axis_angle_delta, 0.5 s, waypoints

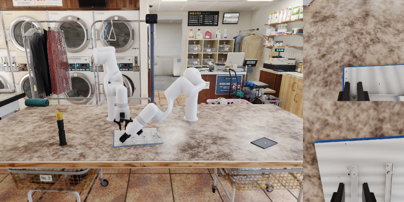R 375 -208 63, 0 0 -100, -10 99 0, 26. L 530 -185 51, 8 -70 -71, -99 -11 0, 10. Camera 1715 -6 627, -96 0 -27, 0 100 0

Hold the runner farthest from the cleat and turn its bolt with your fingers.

right position: 0.0 0.1 -1.7; rotation: 0.25 -0.36 -0.90 0.1
left position: 0.0 0.0 0.0; gripper: 0.9
